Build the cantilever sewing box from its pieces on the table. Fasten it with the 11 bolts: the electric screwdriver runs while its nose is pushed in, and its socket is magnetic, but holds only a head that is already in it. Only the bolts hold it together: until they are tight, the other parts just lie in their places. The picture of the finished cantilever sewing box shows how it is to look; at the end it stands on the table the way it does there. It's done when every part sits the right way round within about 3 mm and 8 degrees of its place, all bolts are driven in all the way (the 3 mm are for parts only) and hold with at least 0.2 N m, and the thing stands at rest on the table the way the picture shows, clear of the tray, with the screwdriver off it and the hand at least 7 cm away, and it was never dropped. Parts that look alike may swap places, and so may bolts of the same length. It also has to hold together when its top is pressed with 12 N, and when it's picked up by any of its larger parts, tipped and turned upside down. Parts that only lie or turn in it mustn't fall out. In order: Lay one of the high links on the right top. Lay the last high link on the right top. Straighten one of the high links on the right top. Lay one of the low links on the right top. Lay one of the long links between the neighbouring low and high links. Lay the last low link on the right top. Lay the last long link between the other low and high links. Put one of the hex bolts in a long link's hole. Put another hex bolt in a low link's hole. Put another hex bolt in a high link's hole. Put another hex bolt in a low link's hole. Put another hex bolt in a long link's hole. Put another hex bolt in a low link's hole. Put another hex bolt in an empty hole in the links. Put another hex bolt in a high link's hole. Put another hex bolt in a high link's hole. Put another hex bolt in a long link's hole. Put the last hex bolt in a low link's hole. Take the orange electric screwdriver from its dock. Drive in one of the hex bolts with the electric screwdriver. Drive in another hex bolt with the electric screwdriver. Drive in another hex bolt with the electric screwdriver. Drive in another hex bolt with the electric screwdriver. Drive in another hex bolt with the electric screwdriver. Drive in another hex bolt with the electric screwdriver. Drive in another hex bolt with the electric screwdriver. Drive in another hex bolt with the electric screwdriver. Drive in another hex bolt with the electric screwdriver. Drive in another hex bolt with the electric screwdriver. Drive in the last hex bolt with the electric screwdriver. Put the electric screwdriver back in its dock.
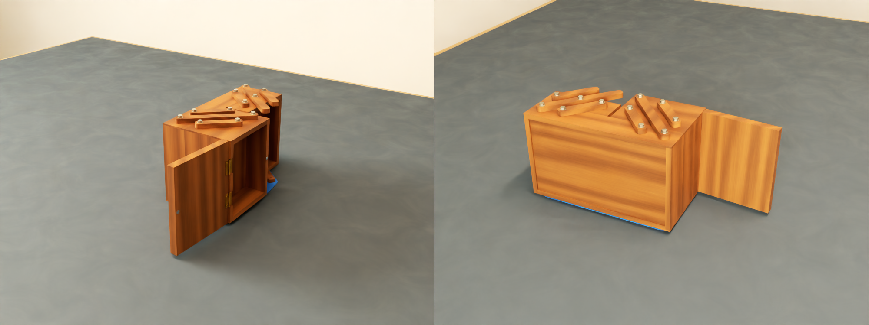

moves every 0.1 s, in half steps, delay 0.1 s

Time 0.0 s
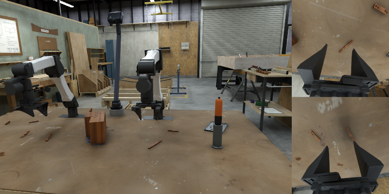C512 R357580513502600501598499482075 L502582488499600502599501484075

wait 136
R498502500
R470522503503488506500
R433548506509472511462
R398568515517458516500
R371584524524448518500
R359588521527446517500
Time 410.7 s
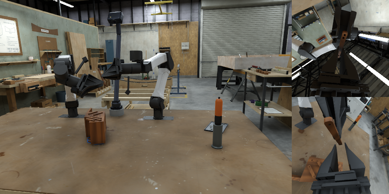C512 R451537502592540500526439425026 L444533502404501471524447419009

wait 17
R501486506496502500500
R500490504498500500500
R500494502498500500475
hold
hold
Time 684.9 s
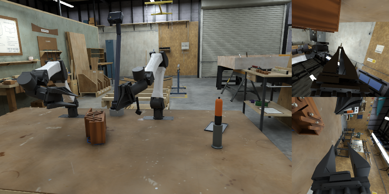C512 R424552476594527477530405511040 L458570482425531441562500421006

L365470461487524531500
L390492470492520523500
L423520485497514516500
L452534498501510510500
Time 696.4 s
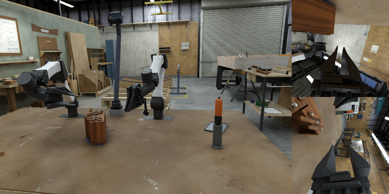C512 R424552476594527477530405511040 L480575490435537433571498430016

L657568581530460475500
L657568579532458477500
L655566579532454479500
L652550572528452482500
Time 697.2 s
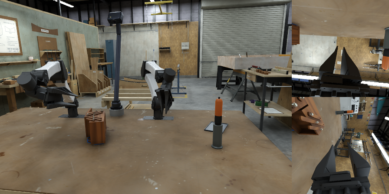C512 R424552476594527477530405511040 L525584505483557420597494475016

L634510545514458497500
L639504537510460499500
L644502533506462497500
L647504534506464499500
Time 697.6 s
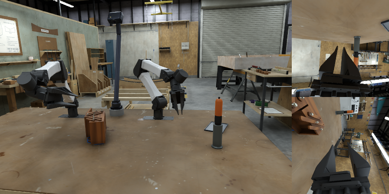C512 R424552476594527477530405511040 L549587513506565424600496504016

L651506538506466499500
L657508537506470499500
L661512537504474496500
L661516535502478496500
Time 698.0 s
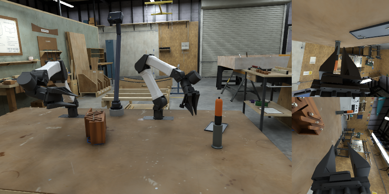C512 R424552476594527477530405511040 L570591521517570431597499524016

L659524537502480496500
L646528534500482496500
L628532528500486496500
L599530517499492494500
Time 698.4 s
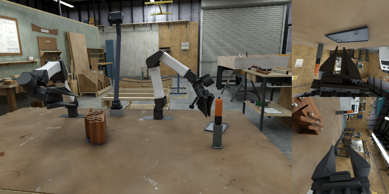C512 R424552476594527477530405511040 L587596526523573435594501534016

L572530509498496496500
L540530504498500498500
L516534503498502500500
L504528502498502502500
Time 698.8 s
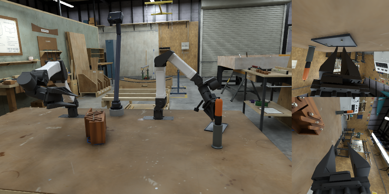C512 R424552476594527477530405511040 L593602529523574437593503537016

L500524502
hold
hold
hold
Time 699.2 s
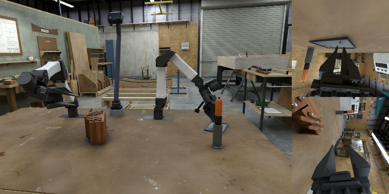C512 R424552476594527477530405511040 L593604529523574437593503537016

hold
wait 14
L496516500500502504500
L498518500501500506500
L498520502
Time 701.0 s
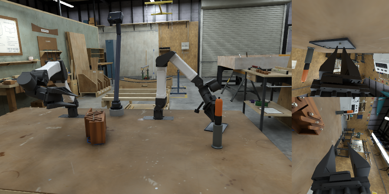C512 R424552476594527477530405511040 L593604529523574437593503537016

L498520502501500506500
L498518502502500504500
L500516500502500504500
L500516500
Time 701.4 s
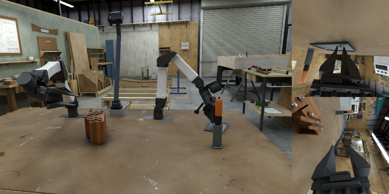C512 R424552476594527477530405511040 L593606529521575437593505537016

L500514502502500504500
L500514502
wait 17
L500510502502500502500
L502504500500500500500
L504500500500500500484
hold
hold
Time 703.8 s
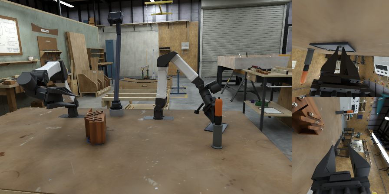C512 R424552476594527477530405511040 L593606529521575437593505537006

L502500500500500500500
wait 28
R500506504
R491514537500490502500 L506490499498500496500
R481526575499482506500 L508482499499500492500
R477540598499476510500 L510474499497500490500
R476542608501474510500 L508470499
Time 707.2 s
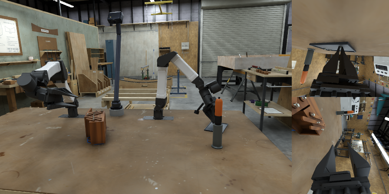C512 R424555478594528480531406511040 L593606529522575437593505537006

R477530596499476506500 L500464500501502492500
R481522579498480502500 L484466504508506497500
R486514561498486500500 L453472512516510501500
R489508549500490498500 L424474519524516506500
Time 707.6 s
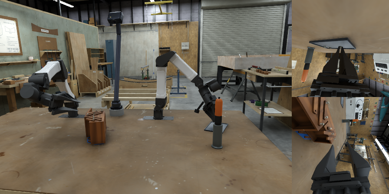C512 R422563489594534489535407511040 L592603529523574437593503537006

R493496535 L398466519530524503500
L374460520534534499500
R494474518 L351464524539546496500
L335472529541556494500
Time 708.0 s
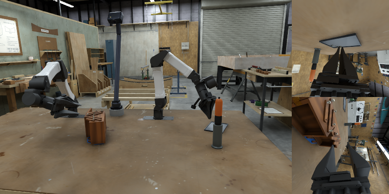C512 R421567493593535493535407510040 L579595528517580442597497525006

L332478531545568490500
L334482531545578486500
L347476520544590478500
L360470513541600472500
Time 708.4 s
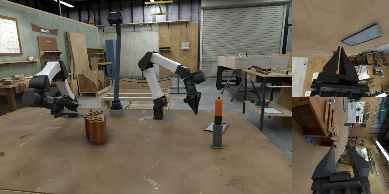C512 R421567493593535492535407511040 L560590527508586449599488495006

L371468508537608465500
L379470507534614463500
L389468504528616460500
L398464497522620458500
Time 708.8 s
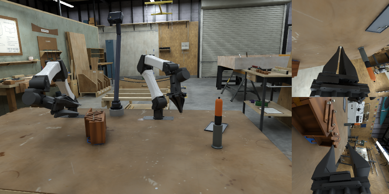C512 R421567493593535493535407511040 L540586525495592460581480444006

L405464489516620455500
L409466482512620453500
L410468476508620453500
L408466469503620450500
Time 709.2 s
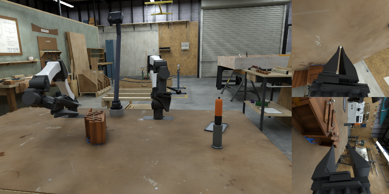C512 R421567493593535493535407511040 L523583522490595471531475408006

L403464465497618447500
L393460462491618447500
L378456456483614446500
L362454451479610448500
